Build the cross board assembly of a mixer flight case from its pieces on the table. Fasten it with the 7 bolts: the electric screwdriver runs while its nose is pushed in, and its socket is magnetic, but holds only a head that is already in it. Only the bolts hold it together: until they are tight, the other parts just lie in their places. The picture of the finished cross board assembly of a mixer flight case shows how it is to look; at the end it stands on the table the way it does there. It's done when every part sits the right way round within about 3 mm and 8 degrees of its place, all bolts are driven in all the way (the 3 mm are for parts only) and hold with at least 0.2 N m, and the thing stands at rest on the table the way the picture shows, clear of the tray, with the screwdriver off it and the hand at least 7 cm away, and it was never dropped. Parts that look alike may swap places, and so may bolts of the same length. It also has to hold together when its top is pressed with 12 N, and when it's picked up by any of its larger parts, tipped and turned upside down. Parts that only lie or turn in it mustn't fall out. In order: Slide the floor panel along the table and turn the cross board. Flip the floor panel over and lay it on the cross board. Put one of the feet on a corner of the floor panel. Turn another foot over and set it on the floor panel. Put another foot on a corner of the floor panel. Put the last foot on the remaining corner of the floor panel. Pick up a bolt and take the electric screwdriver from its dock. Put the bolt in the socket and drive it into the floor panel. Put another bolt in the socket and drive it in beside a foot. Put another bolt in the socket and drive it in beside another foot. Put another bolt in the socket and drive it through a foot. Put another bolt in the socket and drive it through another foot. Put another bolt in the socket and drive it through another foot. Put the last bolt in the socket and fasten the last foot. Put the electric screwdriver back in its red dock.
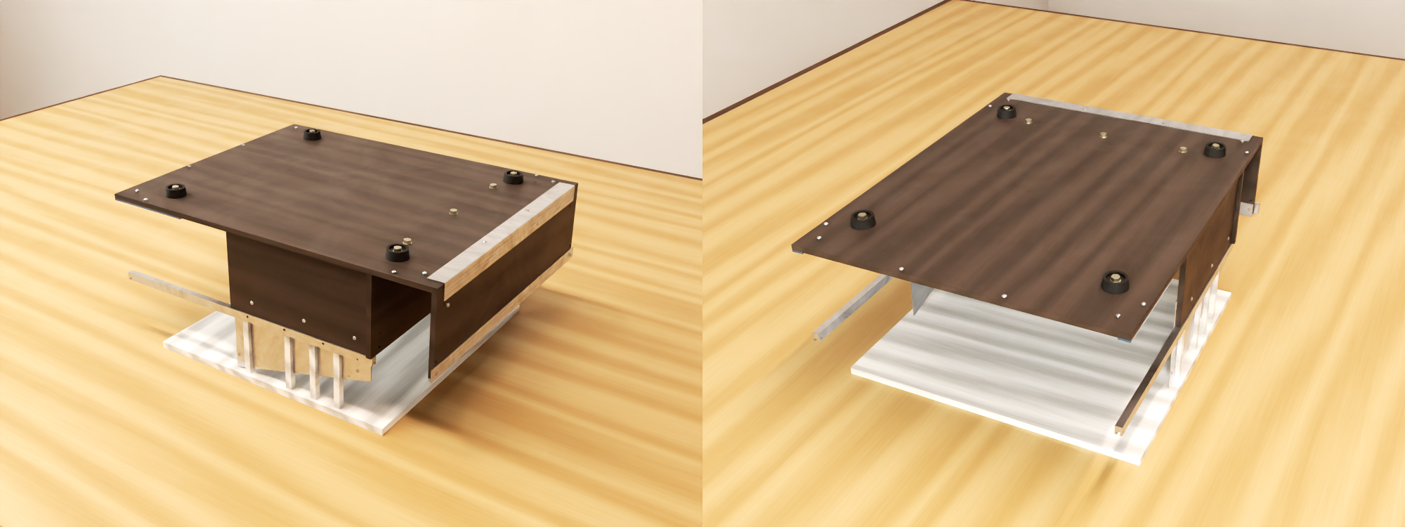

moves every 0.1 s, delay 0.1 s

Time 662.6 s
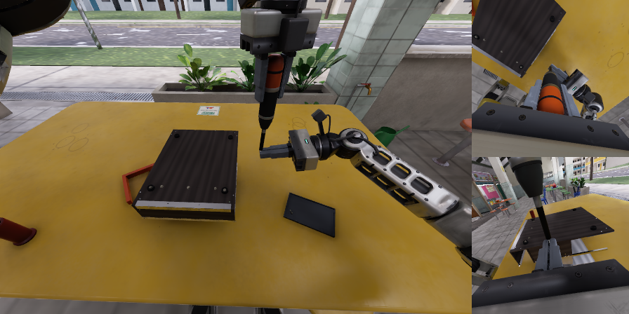C545 R515574328402520505505499600001e607572265 L516535328500600501593500538034e452492296 E500545

hold
hold
hold
hold
hold
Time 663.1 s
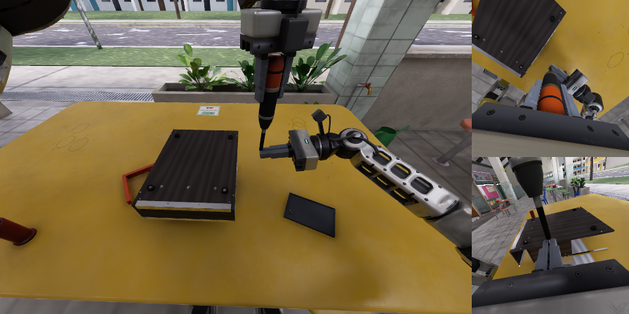C545 R515574328402520505505499600001e607572265 L516535328500600501592500538034e452492296 E500545

hold
hold
hold
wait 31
R500500500500500500514
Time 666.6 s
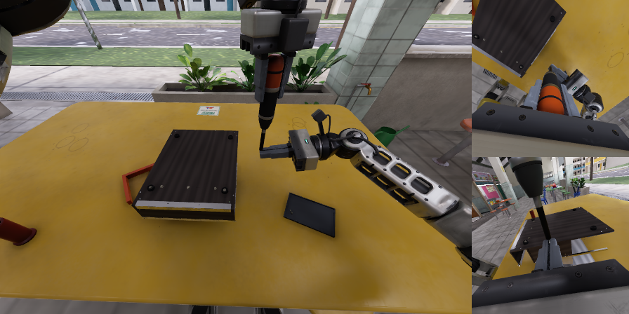C545 R515574328402520505505499600001e607572265 L516535328500600501592500538034e452492296 E500545

R500500500500500500508
hold
L500499500
R503500499
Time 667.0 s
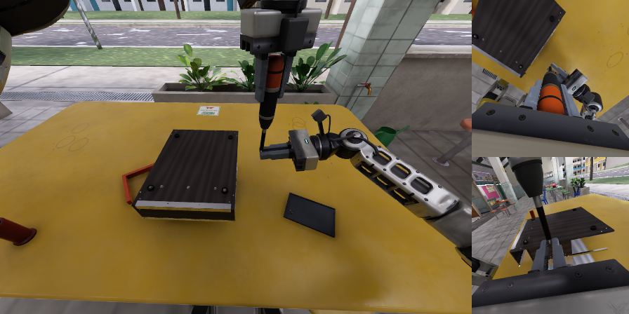C545 R515574328402520505505499600009e607572265 L516535328500600501592499538034e452492296 E500545

R511501498
R515502497497500499503 L499496500
R512505496492500497500 L499490500
R506508494488500495504 L493486503500501500500
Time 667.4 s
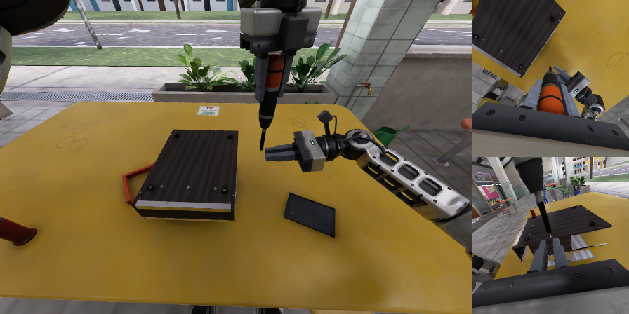C545 R519574327402521505505501600012e609571263 L516535328500600501592499538034e452492296 E500545

R502510491486500494500 L482488509500502500500
R498511489484500494500 L469491516500503500500
R497511490483501494500 L461493521500503500500e476499500
R497511490483502493503 L457493523500504500500
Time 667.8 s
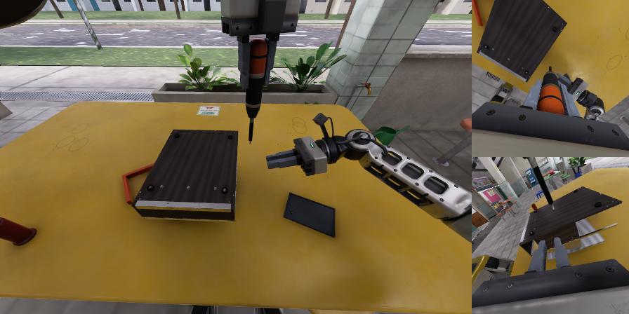C545 R520579323405530499506524597016e611568263 L506530333500600501594499535034e447491296 E500545

R499511490483502492500 L455494523500504500500
R499511491484502492500 L455497523500504500500
R499511491484503492500 L455501524500504501500
R500511491484504492500 L455504524500504501500
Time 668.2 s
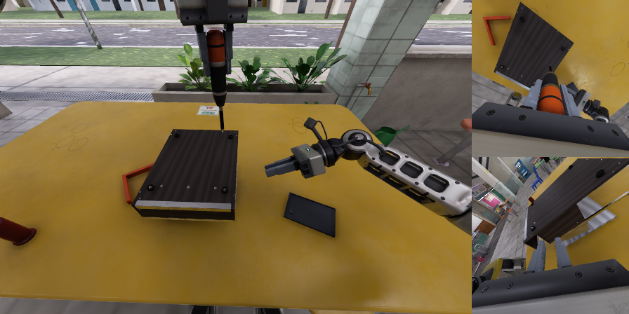C545 R519584319408540493513546588019e612565265 L487528343501600500596499529034e436492296 E500545

R501511491484504492500 L457506523500504500500
R501511492485504492500 L457508522501504500500
R502511492485505491500 L458512522501504500500
R502511492485506491500 L458515522500504500500e486509501
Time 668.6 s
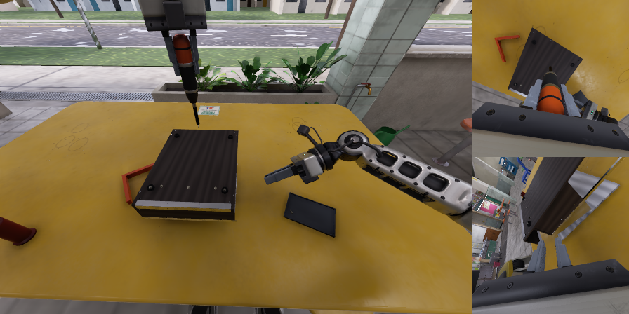C545 R520588316413548489525563573019e613563266 L468532353500600501597500523034e427496297 E500545

R502510493486506491500 L459515522500504500500
R503510493486507490500 L462513520500504500500
R503511493486507490500 L467511516500503501500
R502510494487508491500 L477511511500502501500
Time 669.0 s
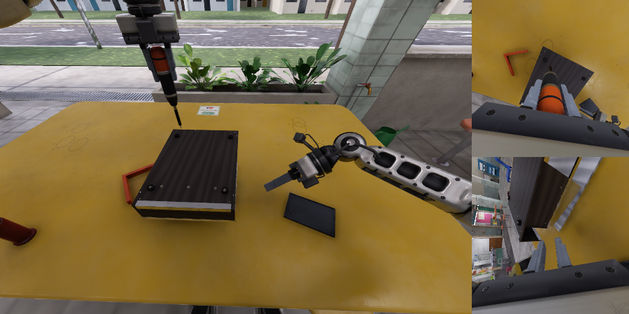C545 R521593312420558485542572555019e614561267 L451539362501600500598499518034e422501298 E500545

R502509494487508490500 L488511506
R504509495487508490500 L495510502
R504509496488509490500 L499505500
R505509495488510490500
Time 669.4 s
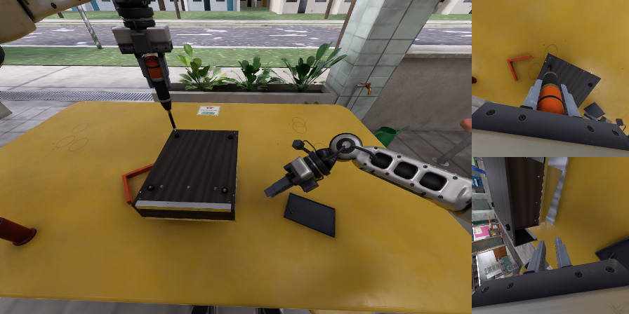C545 R522598310427566483558574534019e614559268 L446544365500600501599500516034e421504298 E500545

R505509495489510490500
R505509495489510490500
R505509495489511490500
R505509495490512489500
